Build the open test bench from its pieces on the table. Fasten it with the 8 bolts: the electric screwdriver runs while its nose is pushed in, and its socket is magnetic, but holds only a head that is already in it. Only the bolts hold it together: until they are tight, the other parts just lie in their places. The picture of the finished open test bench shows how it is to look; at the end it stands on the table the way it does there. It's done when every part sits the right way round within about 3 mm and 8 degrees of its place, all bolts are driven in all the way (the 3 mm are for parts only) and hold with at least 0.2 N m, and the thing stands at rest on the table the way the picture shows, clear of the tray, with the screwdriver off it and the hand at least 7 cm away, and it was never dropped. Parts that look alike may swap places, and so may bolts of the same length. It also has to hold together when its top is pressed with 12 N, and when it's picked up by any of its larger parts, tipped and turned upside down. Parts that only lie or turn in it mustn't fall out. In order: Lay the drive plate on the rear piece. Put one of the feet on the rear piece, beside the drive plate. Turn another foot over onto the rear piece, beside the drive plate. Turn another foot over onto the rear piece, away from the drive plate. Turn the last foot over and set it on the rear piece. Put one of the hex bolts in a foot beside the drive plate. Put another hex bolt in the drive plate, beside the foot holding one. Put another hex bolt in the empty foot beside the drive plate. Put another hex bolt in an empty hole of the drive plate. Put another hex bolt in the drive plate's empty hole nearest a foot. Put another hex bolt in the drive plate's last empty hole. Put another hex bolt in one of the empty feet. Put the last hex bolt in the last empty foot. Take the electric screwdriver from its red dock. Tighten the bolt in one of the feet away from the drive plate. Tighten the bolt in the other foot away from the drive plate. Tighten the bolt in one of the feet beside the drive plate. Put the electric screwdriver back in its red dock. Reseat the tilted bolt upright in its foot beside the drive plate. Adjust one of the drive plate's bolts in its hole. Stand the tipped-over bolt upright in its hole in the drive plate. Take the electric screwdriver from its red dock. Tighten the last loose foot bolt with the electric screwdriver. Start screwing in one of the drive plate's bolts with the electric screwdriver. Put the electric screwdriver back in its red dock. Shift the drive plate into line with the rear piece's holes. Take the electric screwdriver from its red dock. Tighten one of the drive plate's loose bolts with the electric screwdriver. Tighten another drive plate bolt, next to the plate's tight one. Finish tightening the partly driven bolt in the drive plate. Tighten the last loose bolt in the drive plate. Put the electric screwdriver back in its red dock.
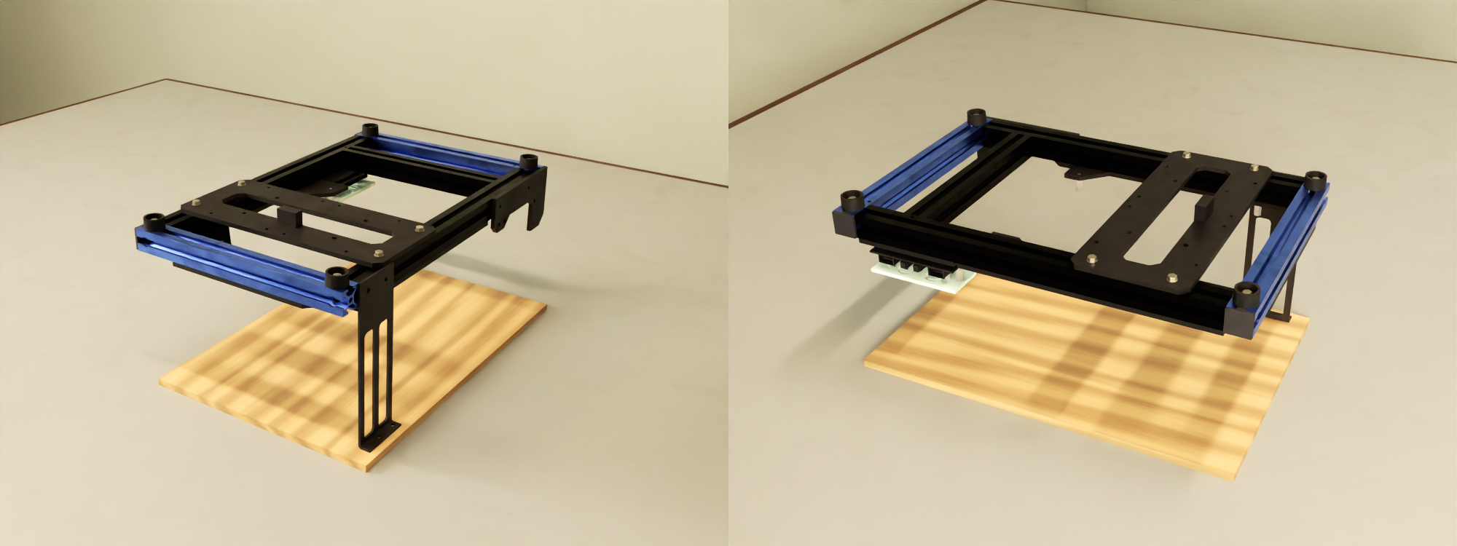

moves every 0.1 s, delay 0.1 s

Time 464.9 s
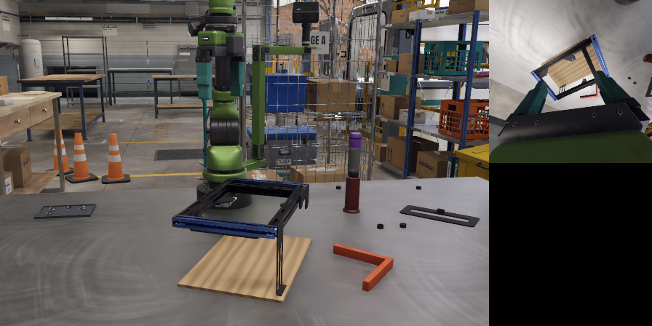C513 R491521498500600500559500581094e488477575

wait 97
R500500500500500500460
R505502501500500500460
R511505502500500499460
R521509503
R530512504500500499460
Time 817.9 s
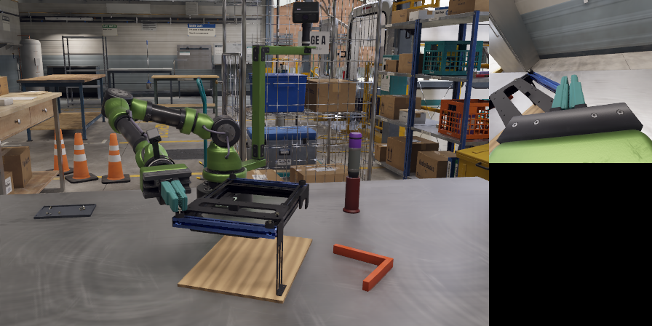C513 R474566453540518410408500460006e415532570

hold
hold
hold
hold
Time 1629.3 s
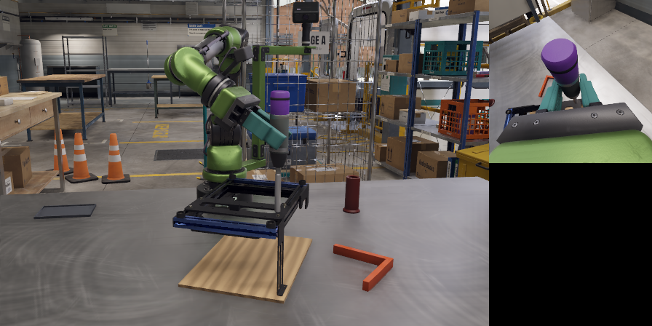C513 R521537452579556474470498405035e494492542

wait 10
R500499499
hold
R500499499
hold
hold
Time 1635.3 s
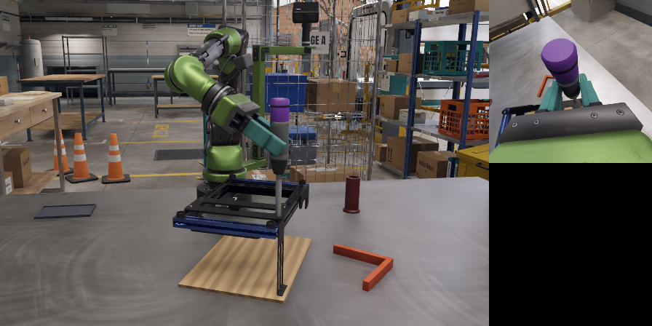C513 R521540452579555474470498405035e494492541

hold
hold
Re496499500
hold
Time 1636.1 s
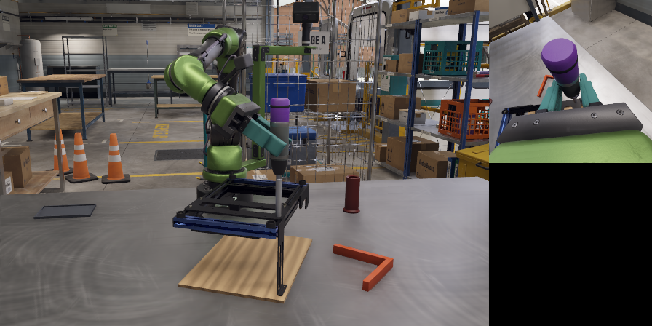C513 R521540452579555474470498405035e493492541

hold
hold
R501508500
hold
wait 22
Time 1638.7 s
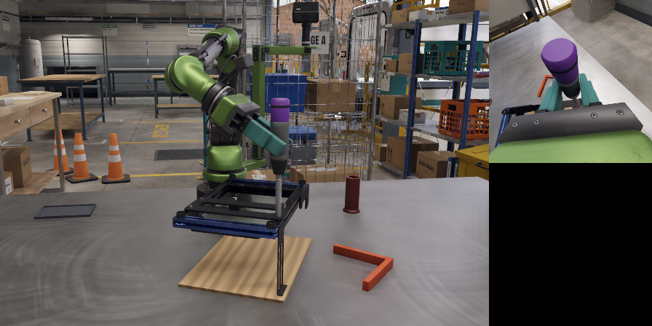C513 R521540452579555474470498405035e493492541

hold
hold
hold
hold
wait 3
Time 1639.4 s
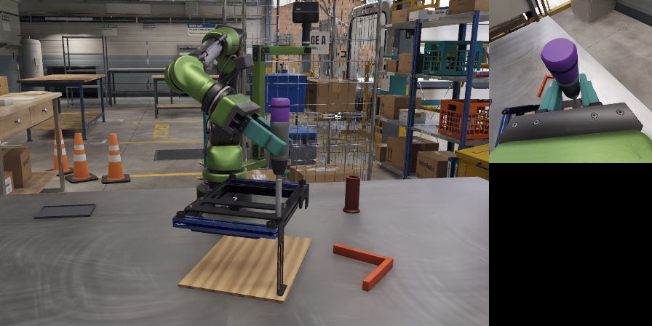C513 R521540452579555474470498405035e493492541

hold
hold
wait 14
R500506500
R500503500
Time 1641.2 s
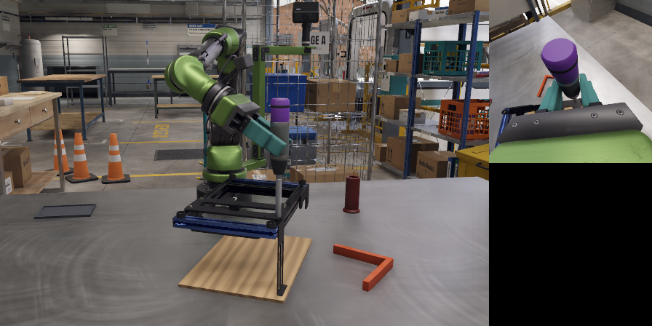C513 R521540452579555474470498405035e493492541

R500500500
R500498500
R501497500
R501496500
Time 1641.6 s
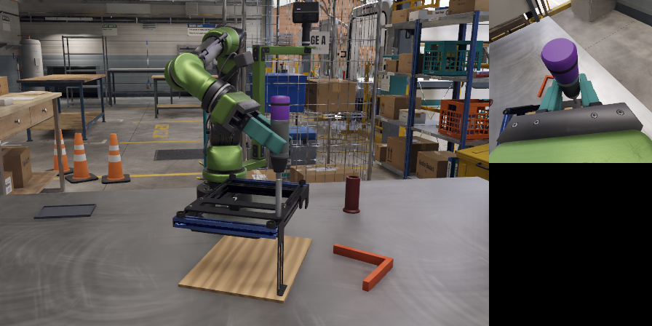C513 R521539452579555474470498405035e493492541

R500494500
R499493501
hold
hold
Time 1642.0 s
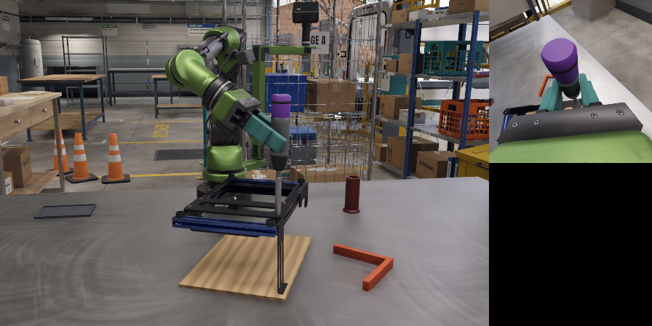C513 R521538452579556474470498405035e493492542

hold
hold
hold
hold
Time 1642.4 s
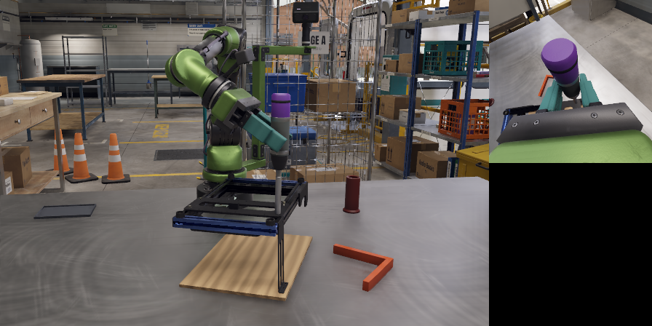C513 R521538452579556474470498405035e493492542

hold
hold
hold
hold
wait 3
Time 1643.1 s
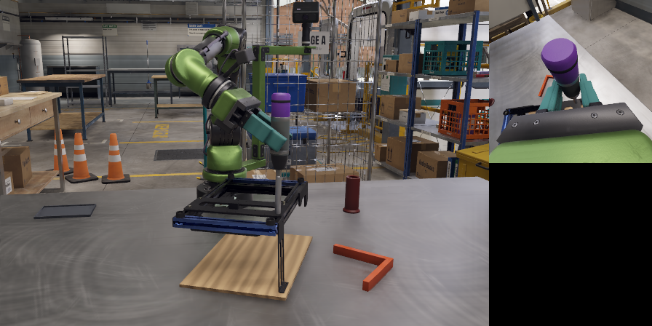C513 R521538452579556474470498405035e493492542

hold
hold
hold
R499500500
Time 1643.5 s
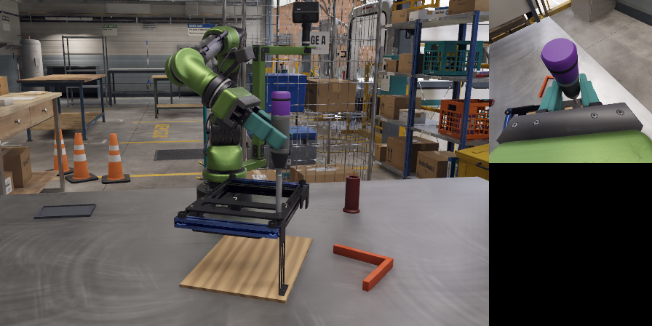C513 R521537452579556474470498405035e493491542

hold
hold
R500500500
hold
hold
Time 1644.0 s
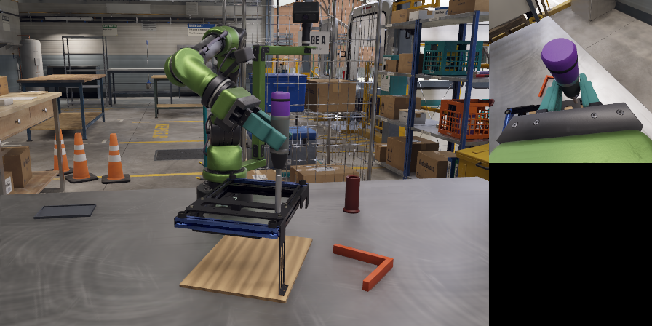C513 R521537452579556474470498405035e493491542

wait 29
R500500500
hold
R500501501
hold
R500500500
R500500499
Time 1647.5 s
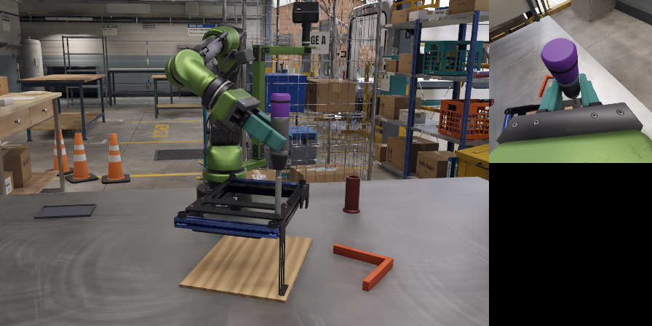C513 R521538453579556474470498405035e493491542

R500501499
hold
hold
R500500500
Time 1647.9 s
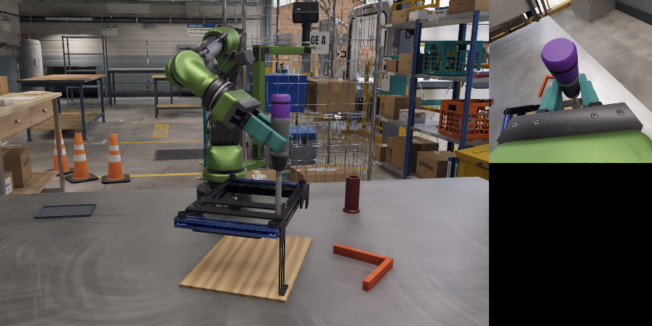C513 R521538452579556474470498405035e493492542

hold
R500501500
hold
R499501500500499500500
R499501500500497500500
R500501500500497501500
R500501500500497501500
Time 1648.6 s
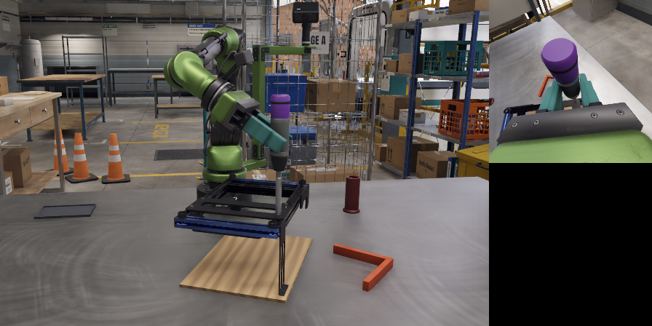C513 R521538452580555476472498404035e493492541

hold
R499502500500499500500
hold
R500501500
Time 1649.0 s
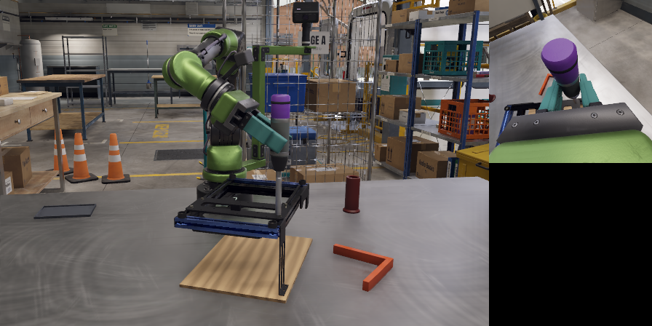C513 R521538452580555478475498403035e492493539

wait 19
R500500500
R500499500
R500498500
R500497500
hold
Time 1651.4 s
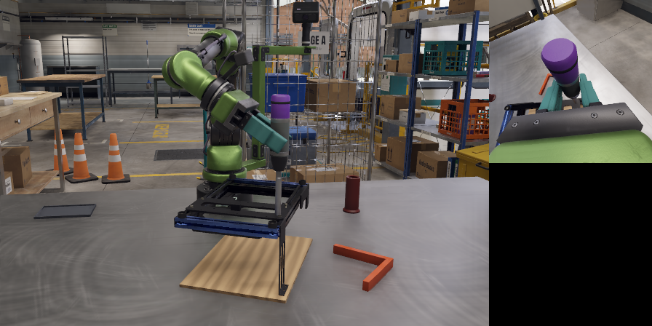C513 R521538452580556478475498403035e492493539

R500497500
R500497500
hold
hold
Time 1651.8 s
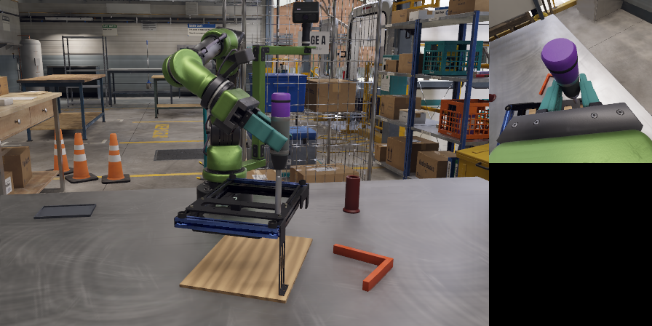C513 R521537452580556478475498403035e492493540

hold
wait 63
R500497499
R500495500
R500494500
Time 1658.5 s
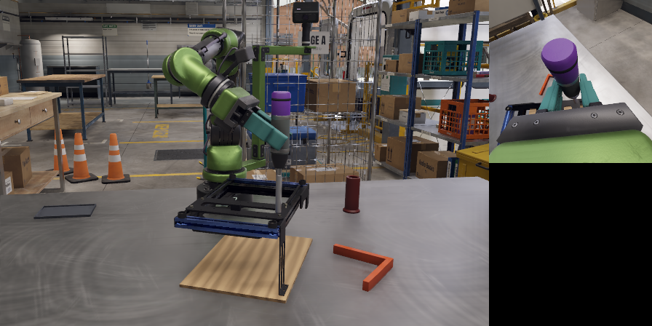C513 R521537452580556478475498403035e492493540

R501493504
R503491511
R504491516
R504495519
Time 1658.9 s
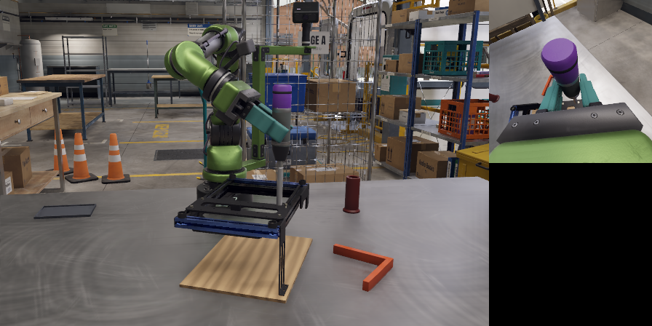C513 R522534455580556478475498403035e493491542

R504500517
R504503511
R503503506
hold
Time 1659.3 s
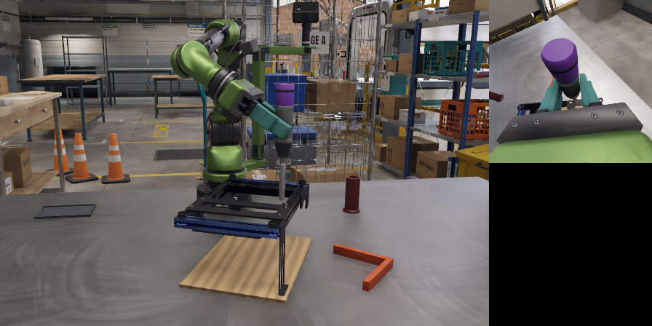C513 R524534461580556478475498403035e493487548

hold
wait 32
R500500501
R501501502
R502501503
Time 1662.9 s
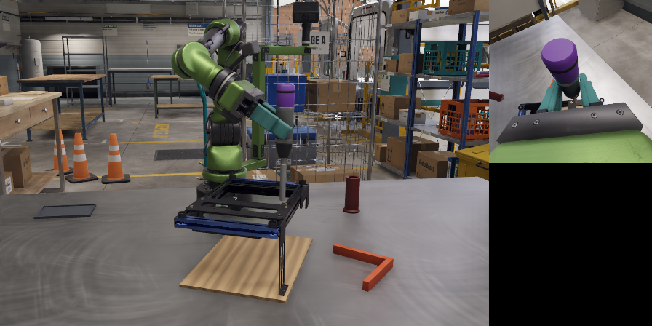C513 R524534462580556478475498403035e493487549

R503501504
R503501504
R503501504
R503502505
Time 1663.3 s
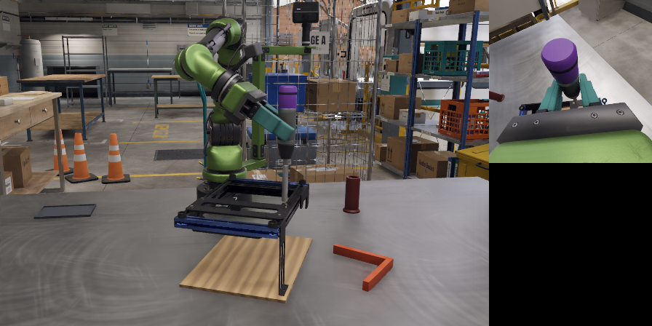C513 R525535464580556478475498403035e494486550

R502502505
R502501503
R502500502
R501500502
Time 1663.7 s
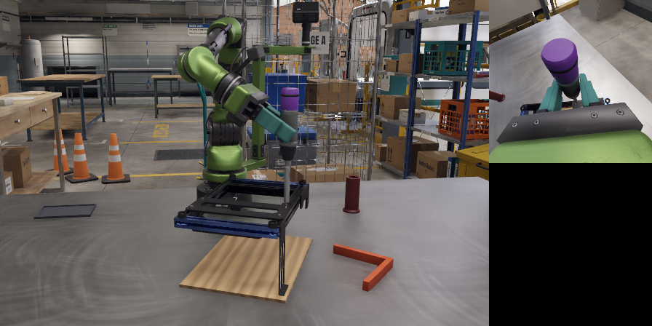C513 R526536465580556478475498403035e494485552

hold
R500499500
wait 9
R499499500
R498500500
R497500500
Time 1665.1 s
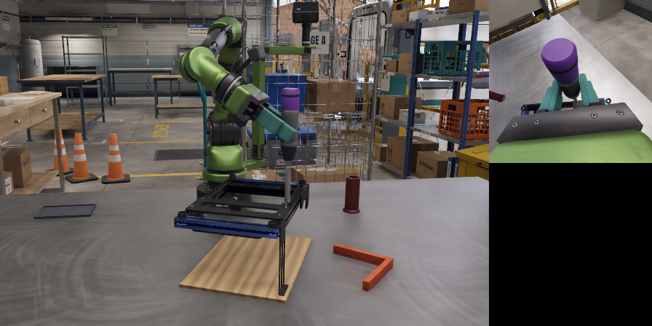C513 R526536466580556478475498403035e494485552

hold
hold
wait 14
R500501500
R500502500
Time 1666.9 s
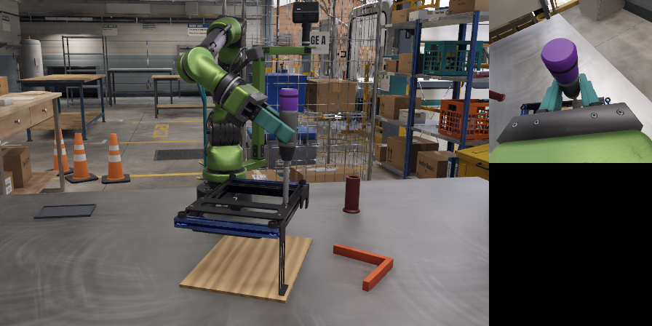C513 R526536466580556478475498403035e494485552

R500503501
R499502501
R499502500
R500500500
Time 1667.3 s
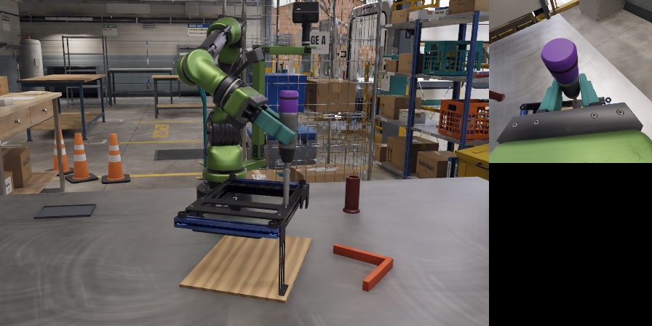C513 R526538466580556478475498403035e494485552

R501500500
hold
hold
hold
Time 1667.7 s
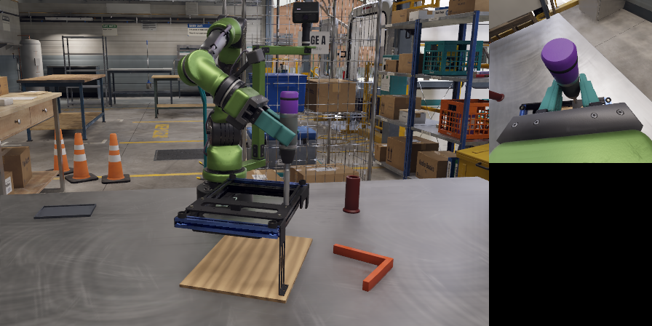C513 R526538466580556478475498403035e494485552

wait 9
R500501500
R500503500
R500505501
R500507501
R500507501
R500507501
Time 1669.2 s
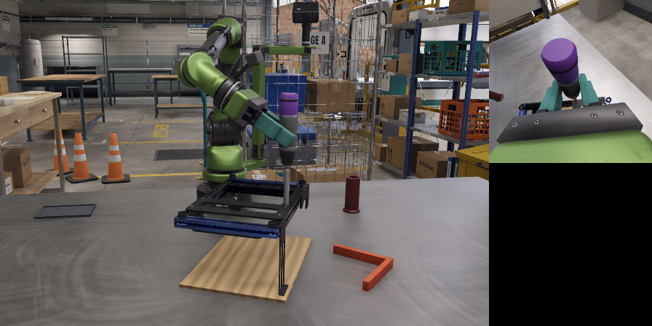C513 R526539466580555478475497403035e494485552

R500507501501500500500
hold
R501507500
hold
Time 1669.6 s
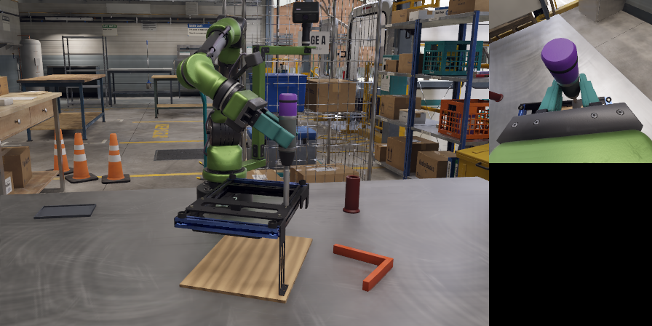C513 R526539466581555478475497403035e494485552

hold
R501507501
hold
hold
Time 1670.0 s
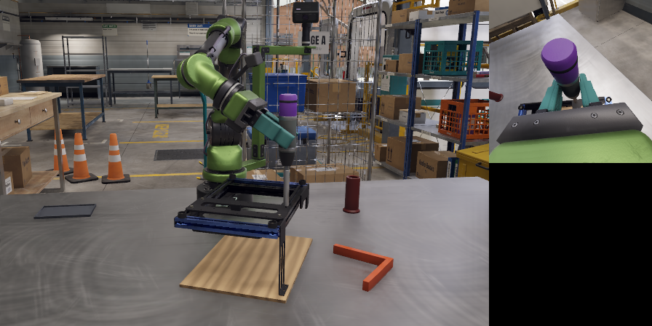C513 R526539466581555478475497403035e494485552

hold
hold
hold
hold
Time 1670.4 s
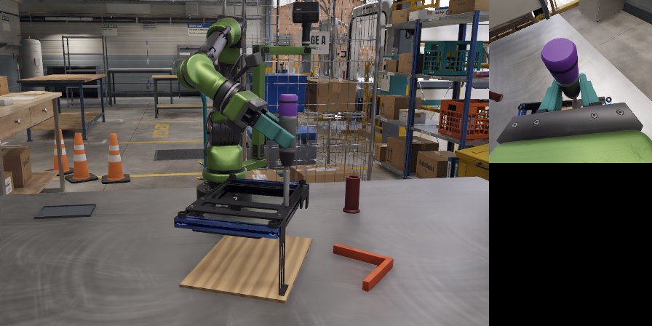C513 R526539466580555478475497403035e494485552

hold
R501507500
hold
R501508501
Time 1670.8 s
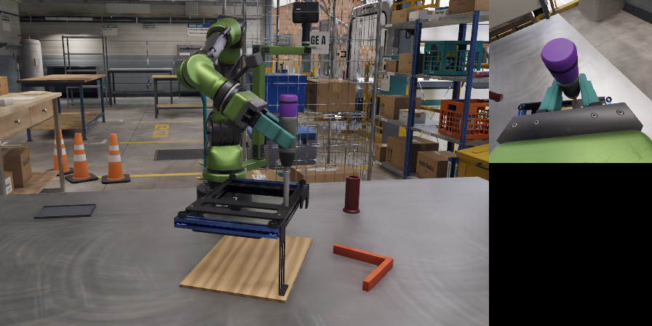C513 R526539466580555478475497403035e494485552

hold
hold
hold
hold
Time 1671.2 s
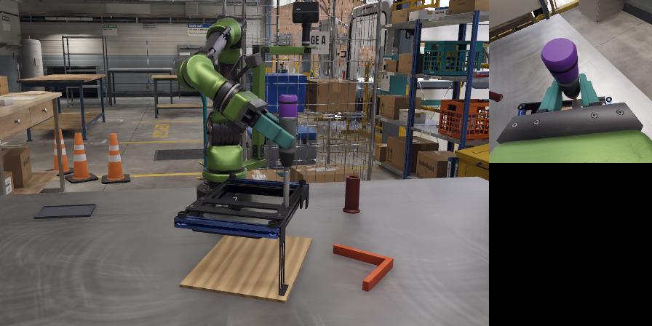C513 R526539466581555478475497403035e494485552

hold
R501508500
hold
hold
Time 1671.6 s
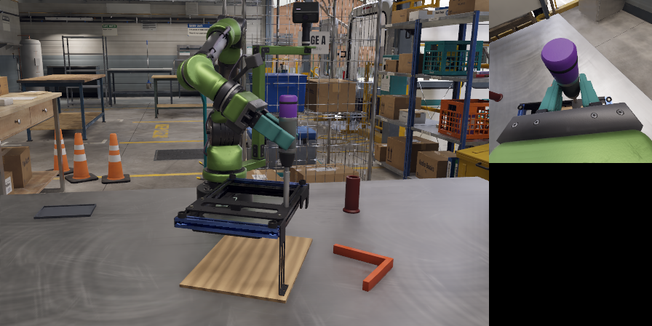C513 R526540466581555478475497403035e494485552

hold
R501508501
hold
hold
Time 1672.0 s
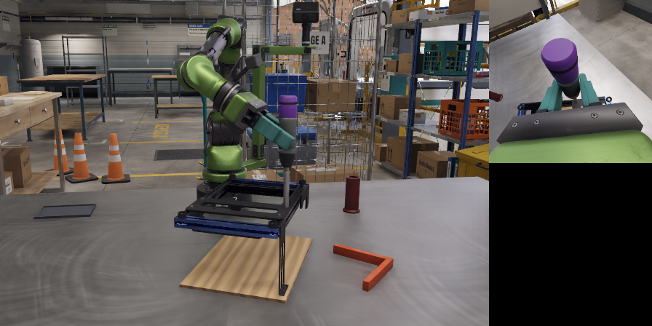C513 R526540466581555478475497403035e494485552

hold
R501508500
hold
hold
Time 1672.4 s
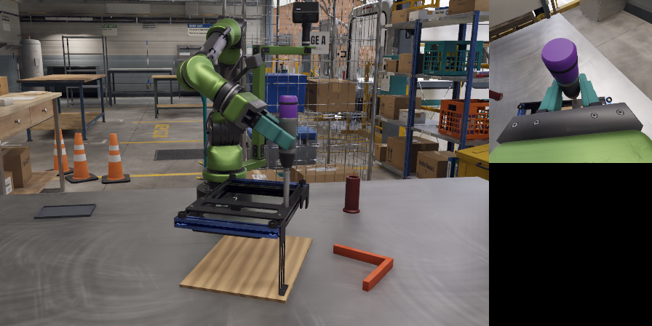C513 R526540466581555478476497403035e494485551

hold
hold
hold
hold
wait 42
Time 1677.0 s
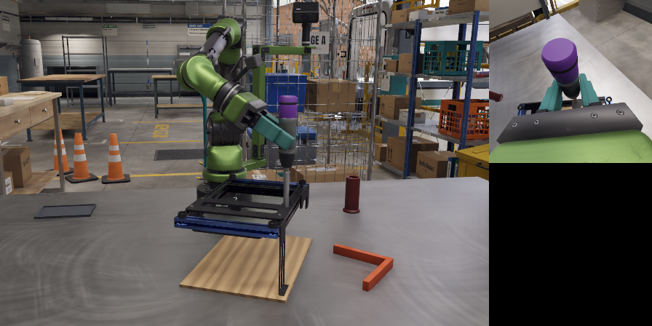C513 R526540466581555478475497403035e494485552

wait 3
R500506501
R500503501
R500501500
R500499500
R500498500
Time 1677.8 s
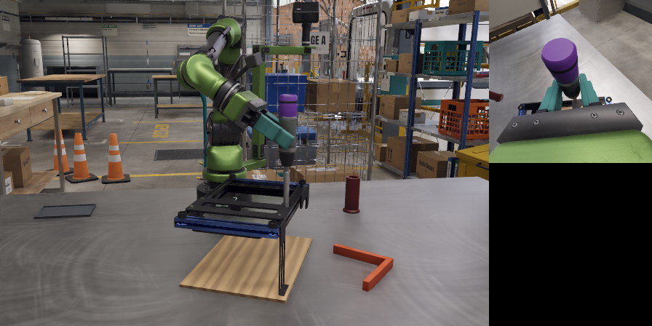C513 R526539466581555478475498403035e494485552

R501498500
R501497500
R500496500
R500495500
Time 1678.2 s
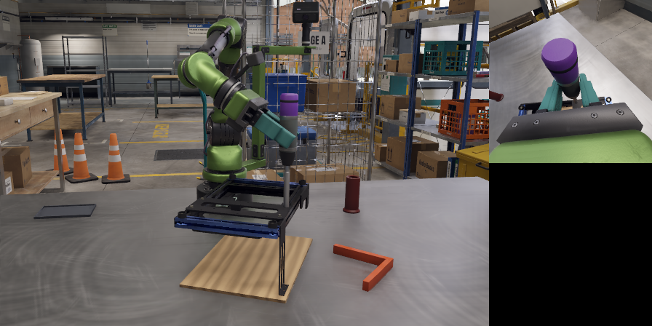C513 R526539466580556478475498403035e494485552

hold
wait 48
R500498500
R500496500
R500494500
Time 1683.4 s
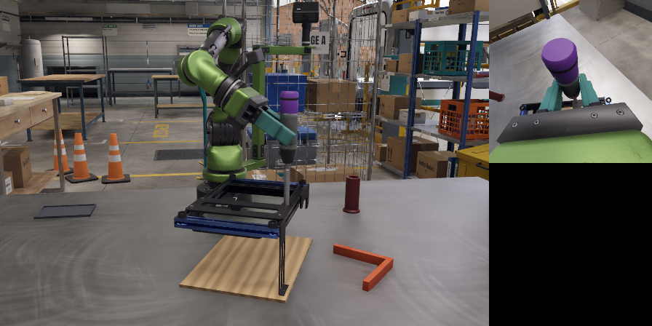C513 R526538466580556478475498403035e494485552

R499493500
R504491506500498500500
R511490514500495499500
R519493526500491499500
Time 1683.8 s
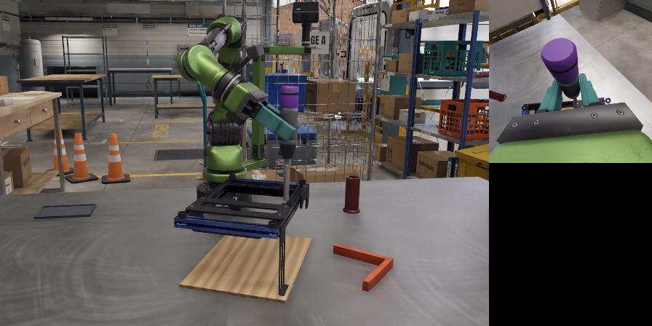C513 R527535467580556479476498403035e494484553

R525499537500487500500
R529501542501485499500
R530502543501485499500
R529503544500485500500
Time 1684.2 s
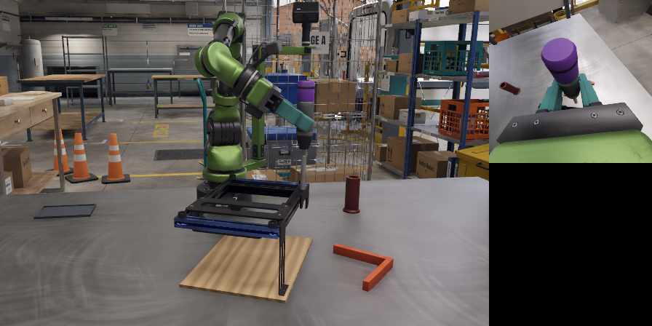C513 R537534481583555494493499400035e494481560

R526504543500485500500
R526504543501484499500
R527504544501484499500
R527503544500485500500
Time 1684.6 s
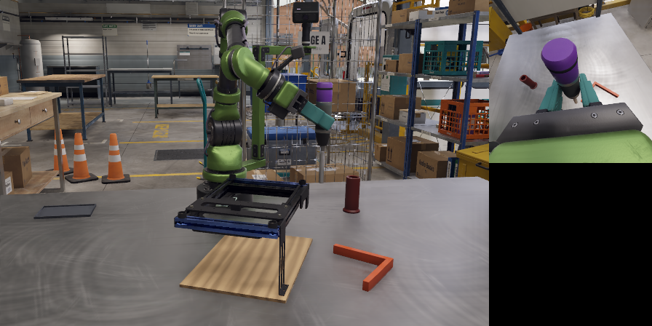C513 R549536501583554513517499401035e494479566

R526503544500484500500
R525503544500484500500
R524502544501485500500
R523503545500484500500
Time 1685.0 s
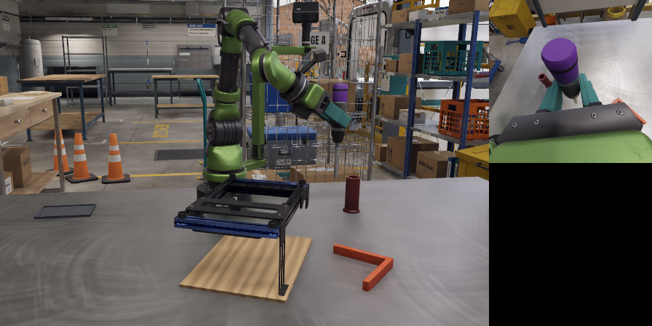C513 R561537521577555533540499408035e495478571

R522504547500484499500
R522505547500484499500
R521505547500484500500
R521504547500484500500
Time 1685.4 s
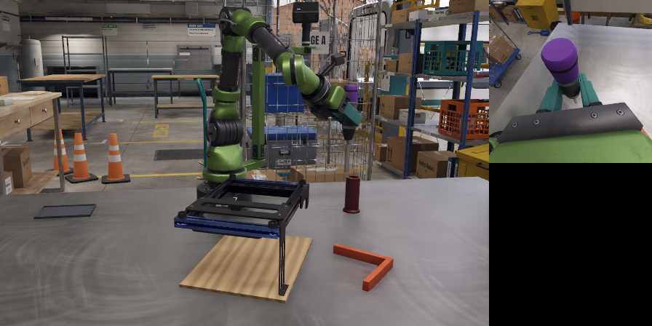C513 R571539542567554550561498421035e496477575

R521502546500484500500
R517503541500485500500
R513505535500488500500
R508508524500492500500
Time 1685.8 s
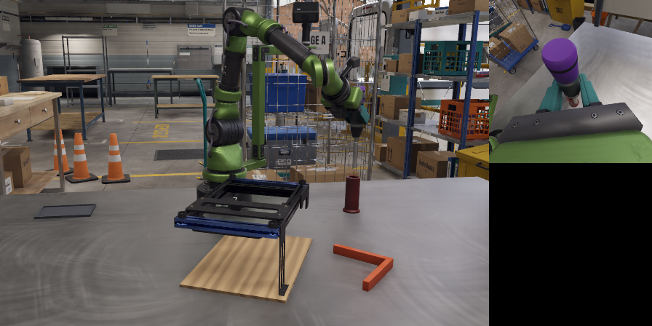C513 R579541562553555565578498438035e500478575

R503510512500496500500
R500507503
hold
hold
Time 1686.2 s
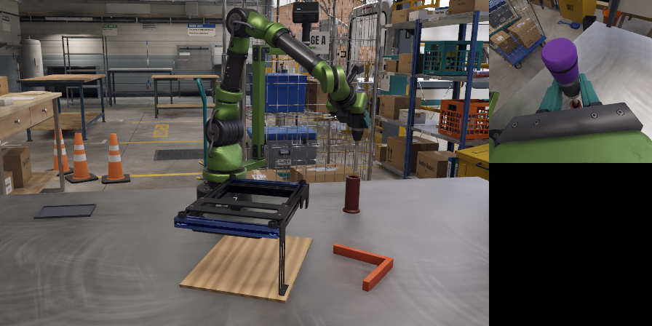C513 R581545569547555569583498444035e502478575

hold
hold
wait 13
R499501500
R498505500
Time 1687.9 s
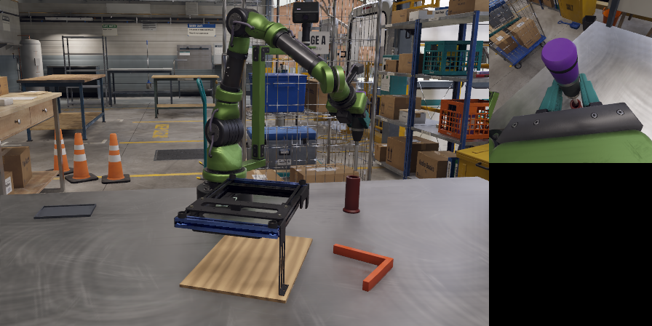C513 R581545569547555569583498444035e502478575

R497511499
R497518499
R497522500
R498524500
